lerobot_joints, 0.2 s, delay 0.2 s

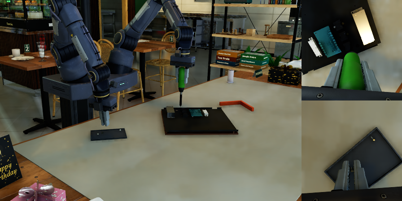R joints 14 41 -2 110 -23 30 -102, 411 -259 48, -5 14 -99, 96 29 -1, 7. L joints -6 40 4 92 -27 55 -48, 505 152 174, -1 -1 -100, -96 -27 1, 31. Torso joints 531. Base. Camera 1395 -1073 546, -63 71 -30, 75 67 1
{"right_j1.pos": 14.3, "right_j2.pos": 41.3, "right_j3.pos": -1.8, "right_j4.pos": 109.9, "right_j5.pos": -22.7, "right_j6.pos": 29.8, "right_j7.pos": -102.0, "right_grip.pos": 7, "left_j1.pos": -6.4, "left_j2.pos": 39.5, "left_j3.pos": 4.0, "left_j4.pos": 91.9, "left_j5.pos": -27.3, "left_j6.pos": 55.3, "left_j7.pos": -48.2, "left_grip.pos": 28, "t1.pos": 531.4, "forward.pos": 0.0, "left.pos": 0.0, "turn_left.pos": 0.0}

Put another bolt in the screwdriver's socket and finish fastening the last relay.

{"right_j1.pos": 13.3, "right_j2.pos": 43.7, "right_j3.pos": -3.7, "right_j4.pos": 110.2, "right_j5.pos": -29.5, "right_j6.pos": 27.1, "right_j7.pos": -106.3, "right_grip.pos": 8, "left_j1.pos": -6.4, "left_j2.pos": 39.5, "left_j3.pos": 4.1, "left_j4.pos": 91.8, "left_j5.pos": -27.2, "left_j6.pos": 55.5, "left_j7.pos": -48.2, "left_grip.pos": 0, "t1.pos": 531.5, "forward.pos": -0.1, "left.pos": -0.1, "turn_left.pos": 0.0}
